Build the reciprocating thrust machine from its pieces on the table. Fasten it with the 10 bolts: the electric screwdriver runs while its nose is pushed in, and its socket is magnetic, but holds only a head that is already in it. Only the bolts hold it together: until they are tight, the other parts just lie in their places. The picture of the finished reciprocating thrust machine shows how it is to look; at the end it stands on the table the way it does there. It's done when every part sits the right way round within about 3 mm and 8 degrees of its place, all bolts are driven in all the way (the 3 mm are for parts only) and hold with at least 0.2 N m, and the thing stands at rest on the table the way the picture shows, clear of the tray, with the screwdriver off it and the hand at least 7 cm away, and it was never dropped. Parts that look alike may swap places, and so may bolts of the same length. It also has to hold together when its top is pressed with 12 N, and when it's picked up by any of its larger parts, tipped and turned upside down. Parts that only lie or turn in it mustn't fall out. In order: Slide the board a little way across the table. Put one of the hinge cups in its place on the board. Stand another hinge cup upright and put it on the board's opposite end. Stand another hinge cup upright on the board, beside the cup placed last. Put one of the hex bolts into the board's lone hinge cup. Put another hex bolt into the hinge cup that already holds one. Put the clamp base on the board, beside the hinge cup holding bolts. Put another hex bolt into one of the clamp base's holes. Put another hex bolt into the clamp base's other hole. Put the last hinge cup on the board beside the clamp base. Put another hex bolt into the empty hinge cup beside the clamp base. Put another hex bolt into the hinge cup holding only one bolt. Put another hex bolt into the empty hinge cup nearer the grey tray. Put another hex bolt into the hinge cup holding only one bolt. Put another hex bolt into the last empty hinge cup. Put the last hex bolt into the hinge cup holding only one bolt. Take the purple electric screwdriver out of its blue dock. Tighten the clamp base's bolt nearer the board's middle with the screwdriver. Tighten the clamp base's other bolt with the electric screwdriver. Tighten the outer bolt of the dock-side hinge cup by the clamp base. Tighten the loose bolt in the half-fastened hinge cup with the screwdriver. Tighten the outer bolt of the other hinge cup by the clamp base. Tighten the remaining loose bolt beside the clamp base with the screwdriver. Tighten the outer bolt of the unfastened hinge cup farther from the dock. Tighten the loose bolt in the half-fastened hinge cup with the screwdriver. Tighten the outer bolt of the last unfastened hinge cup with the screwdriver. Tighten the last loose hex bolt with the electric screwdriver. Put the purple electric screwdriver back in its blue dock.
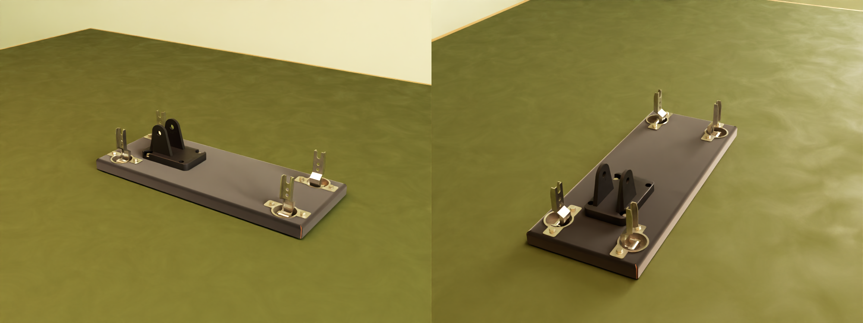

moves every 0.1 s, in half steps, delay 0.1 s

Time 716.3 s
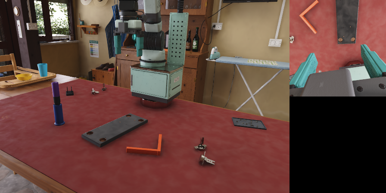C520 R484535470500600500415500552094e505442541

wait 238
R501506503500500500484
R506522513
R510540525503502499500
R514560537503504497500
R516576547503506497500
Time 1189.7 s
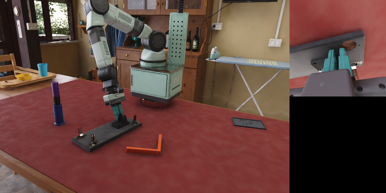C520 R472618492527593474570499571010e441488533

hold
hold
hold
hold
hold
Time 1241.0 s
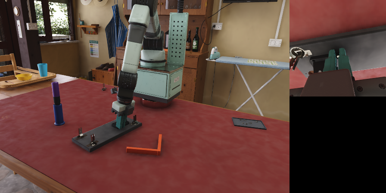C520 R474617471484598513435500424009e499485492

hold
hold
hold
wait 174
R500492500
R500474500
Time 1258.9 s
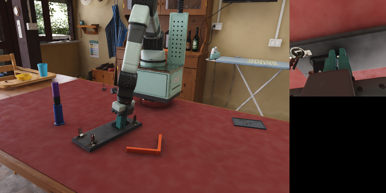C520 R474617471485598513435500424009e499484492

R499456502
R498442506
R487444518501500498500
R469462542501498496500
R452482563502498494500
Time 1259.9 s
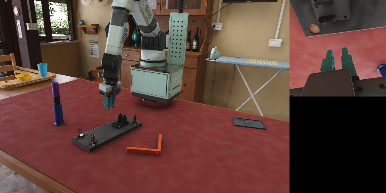C520 R457603495490599514438505421026e484469508

R448500591500498494500
R452500593500498494500
R455498594500496496500
R460498594500496496500
R463498597498496495500
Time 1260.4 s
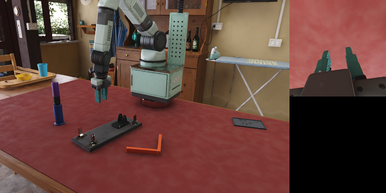C520 R444603520495599513441508419034e467466523

R465498598498496495500
R465498598498496495500
R468500601498496495500
R470500602497496497500
R472500601497496497500
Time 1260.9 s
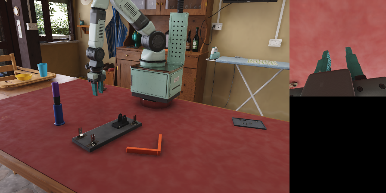C520 R435602546500600510445508417034e454465544

R476498602497496497500
R479498605496496499500
R483498605496498499500
R486500604496498499500
R491500603496496499500
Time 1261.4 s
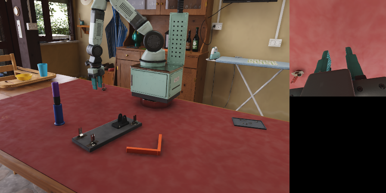C520 R429602573502600506447506415034e448464572

R494500605497496501500
R496500606497496501500
R498500602496496500500e528508594
R501498603496496500500
R503496604497496501500
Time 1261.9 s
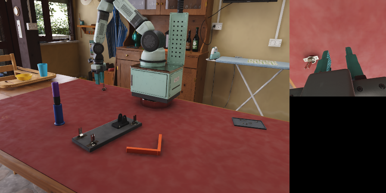C520 R428602601502600502451503413034e453466599

R504498602499496504500
R506500590499496504500
R506500573
R503498555
R501498532500498500500
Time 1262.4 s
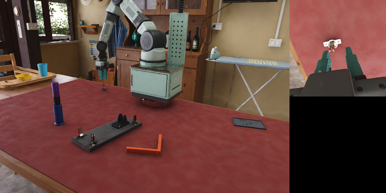C520 R429602625500600501454500411034e464469620

R501500520
R501500513
R501500509
hold
hold
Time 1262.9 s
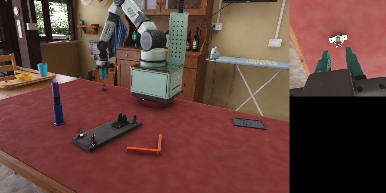C520 R430602629499600500454500411034e467470624

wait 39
R500504500
R497520501498498499500
R496538500
R496548499498498499500
R496548499
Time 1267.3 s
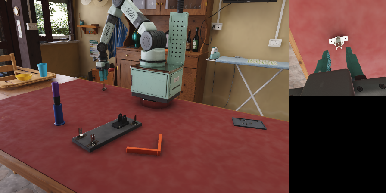C520 R429606629500600500455500411034e465474625

R498538499500498500500
R498526499
R500516500
R500510500
R500506500
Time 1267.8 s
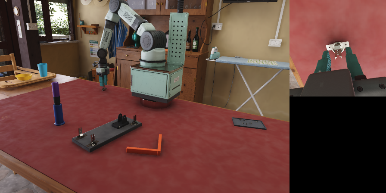C520 R429615629500600499456499410034e459481626

R500504500
hold
hold
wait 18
R500500500500500500466
hold
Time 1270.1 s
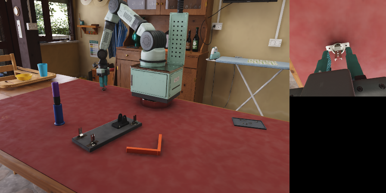C520 R429616629500600499456499410034e459481626

hold
hold
hold
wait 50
R500494500
R499476497
